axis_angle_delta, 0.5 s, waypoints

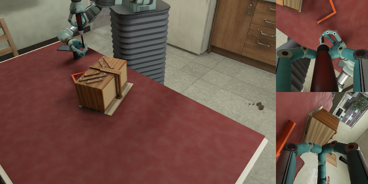R 468 165 127, -40 90 -20, -8 18 98, 0, tips 0 -9 131, 7 3 132, -7 4 132. L 460 156 310, 0 2 -100, 99 11 0, 25, tips 0 23 132, 18 -9 132, -17 -9 132. Base. Camera 634 1547 835, -29 -74 -61, -93 37 -1

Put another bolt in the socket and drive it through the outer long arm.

right position: 0.0 0.0 0.0; gripper: 0.0; thumb: 0.0 0.1 -0.1; index: -0.3 -0.1 -0.2; middle: 0.4 -0.2 -0.2
left position: 0.3 0.6 -1.4; rotation: -0.01 0.01 -1.00 10.6; gripper: 1.0; thumb: 0.0 -1.5 -1.0; index: -2.0 1.2 -1.7; middle: 1.6 0.8 -1.1
base: 0.0 0.0 0.0
